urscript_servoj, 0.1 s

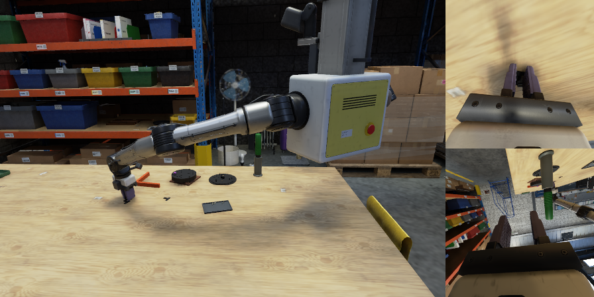R joints 88 66 -120 126 -134 1 -157, 433 -170 166, 38 82 -43, -91 42 0, 38. L joints 64 63 -91 42 110 -65 90, 488 680 17, 6 -13 -99, -89 -46 0, 16. Torso joints 307. Base. Camera -702 802 583, 85 -42 -31, -45 -89 -3
servoj([1.5437, 1.1481, -2.0952, 2.2062, -2.3316, 0.0129, -2.7407]) # right
rq_move(153) # right
servoj([1.1189, 1.1042, -1.5871, 0.7348, 1.9122, -1.1407, 1.5731]) # left
rq_move(212) # left
set_torso([0.307])
set_base([0.000, 0.000, 0.0000])

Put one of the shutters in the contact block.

servoj([1.5407, 1.1481, -2.0928, 2.2058, -2.3321, 0.0132, -2.7412]) # right
servoj([1.1163, 1.1037, -1.5852, 0.7332, 1.9130, -1.1397, 1.5711]) # left
rq_move(204) # left
